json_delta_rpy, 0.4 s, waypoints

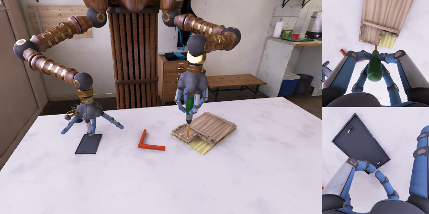R 598 -286 27, 0 0 -100, -100 4 0, 4, tips 0 -12 163, 143 0 160, 0 12 163, -146 0 157. L 741 177 202, 0 -2 -100, -2 100 -2, 30, tips 0 25 178, 26 0 178, 1 -24 178, -23 0 178. Base. Camera 1467 -108 629, -86 18 -48, 19 98 1

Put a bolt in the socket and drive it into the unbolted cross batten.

{"right": {"position": {"x": 0.1, "y": -0.1, "z": -0.1}, "thumb": {"thumb_x": 0.0, "thumb_y": 0.1, "thumb_z": 0.0}, "index": {"index_x": 3.2, "index_y": 0.0, "index_z": -3.2}, "middle": {"middle_x": 0.0, "middle_y": 0.1, "middle_z": 0.0}}, "left": {"position": {"x": 2.0, "y": 1.7, "z": 2.1}, "rotation": {"roll": -0.1, "pitch": 0.0, "yaw": 0.0}, "grip": 0.07, "thumb": {"thumb_x": 4.0, "thumb_y": -27.9, "thumb_z": -17.0}, "index": {"index_x": -43.0, "index_y": 0.1, "index_z": -30.0}, "middle": {"middle_x": 0.9, "middle_y": 39.1, "middle_z": -27.0}, "ring": {"ring_x": 28.0, "ring_y": 0.0, "ring_z": -17.0}}, "base": {"forward": 0.0, "left": 0.1, "turn_left": 0.0}}
